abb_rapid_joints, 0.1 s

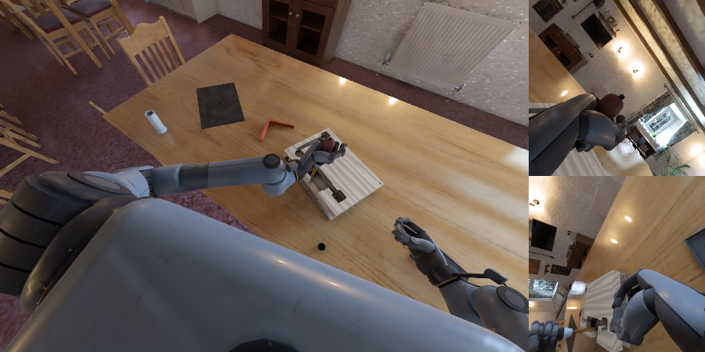R joints -49 53 11 124 131 -29 28, 360 -286 121, 35 94 1, 77 -29 -56, 0, tips 18 39 107, 24 50 109, 6 43 72, -13 41 64. L joints 17 41 -53 123 132 24 -7, 471 -89 217, 20 -98 4, -98 -20 -4, 0, tips 38 -59 105, 24 -37 70, 6 -36 69, -12 -33 63. Torso joints 672. Base. Head 21 62. Camera 110 23 647, 44 17 -88, 36 -93 0
T_ROB_R: MoveAbsJ [-48.7,52.5,10.6,124.0,130.9,-29.0,27.5], vmax, fine, tool0;
T_ROB_R: g_MoveTo 0.0;
T_ROB_R: Set_thumb [17.6,39.2,107.4];
T_ROB_R: Set_index [24.2,50.0,108.7];
T_ROB_R: Set_middle [5.6,43.5,72.4];
T_ROB_R: Set_ring [-13.2,40.6,64.2];
T_ROB_L: MoveAbsJ [17.3,40.9,-53.3,122.9,132.4,24.2,-7.1], vmax, fine, tool0;
T_ROB_L: g_MoveTo 0.0;
T_ROB_L: Set_thumb [38.3,-59.1,104.8];
T_ROB_L: Set_index [24.1,-36.7,69.7];
T_ROB_L: Set_middle [5.6,-35.7,68.9];
T_ROB_L: Set_ring [-12.5,-32.5,63.1];
Set_torso [672.0];
Set_base [0.0,0.0,0.0];
Set_head [21.0,62.2];

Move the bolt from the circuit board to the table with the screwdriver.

T_ROB_R: MoveAbsJ [-48.7,52.5,10.6,123.9,130.9,-29.1,27.4], vmax, fine, tool0;
T_ROB_R: Set_thumb [17.8,39.6,107.2];
T_ROB_R: Set_index [24.2,49.6,108.4];
T_ROB_R: Set_middle [5.6,43.5,71.8];
T_ROB_R: Set_ring [-13.2,40.6,64.3];
T_ROB_L: MoveAbsJ [14.1,35.6,-53.3,123.0,129.6,33.5,-11.9], vmax, fine, tool0;
T_ROB_L: Set_thumb [37.2,-62.4,103.2];
T_ROB_L: Set_index [22.1,-43.7,56.7];
T_ROB_L: Set_middle [8.6,-46.9,60.1];
T_ROB_L: Set_ring [-10.5,-43.6,52.3];
Set_base [0.0,0.1,0.0];
